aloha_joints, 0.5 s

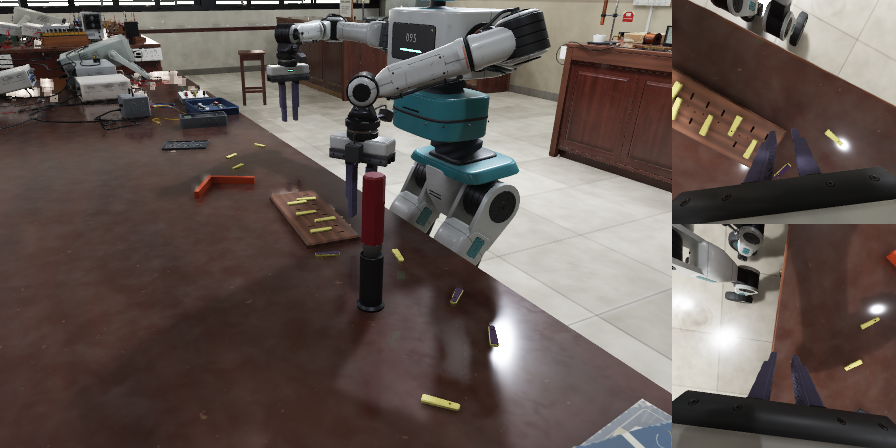R joints 99 81 -98 120 -88 90 -51, 361 -370 117, 0 0 -100, 100 0 0, 27. L joints 109 55 -124 95 -80 70 69, 479 335 61, 0 -1 -100, -56 83 -1, 28. Torso joints 302. Base. Camera 977 1234 489, -40 -82 -40, -90 44 0
[1.895, 0.958, -2.169, 1.659, -1.400, 1.226, 1.209, 0.22, 1.733, 1.417, -1.712, 2.100, -1.534, 1.577, -0.891, 0.21, 0.302, 0.000, 0.000, 0.000]

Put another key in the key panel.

[1.881, 1.175, -2.135, 1.645, -1.465, 1.285, 1.609, 0.22, 1.732, 1.417, -1.713, 2.101, -1.536, 1.576, -0.890, 0.21, 0.302, 0.000, 0.000, 0.000]
